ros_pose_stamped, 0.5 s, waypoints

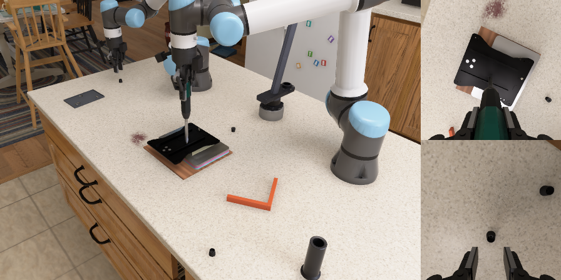R 326 -681 81, -1 0 -100, -87 -50 0, 32. L 434 -3 250, 0 0 -100, -90 -43 0, 28. Camera 1036 817 761, -54 -62 -57, -76 65 1
right_pose: {position: {x: 0.3262, y: -0.6806, z: 0.0806}, orientation: {x: -0.866, y: 0.500, z: 0.003, w: 0.001}}
right_gripper: {position: 0.0322}
left_pose: {position: {x: 0.4343, y: -0.0026, z: 0.2504}, orientation: {x: 0.846, y: -0.533, z: 0.000, w: 0.001}}
left_gripper: {position: 0.0284}

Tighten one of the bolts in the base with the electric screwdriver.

right_pose: {position: {x: 0.3262, y: -0.6806, z: 0.0807}, orientation: {x: -0.866, y: 0.500, z: 0.003, w: 0.001}}
left_pose: {position: {x: 0.4344, y: -0.0027, z: 0.2427}, orientation: {x: 0.846, y: -0.533, z: 0.001, w: 0.001}}
left_gripper: {position: 0.0000}
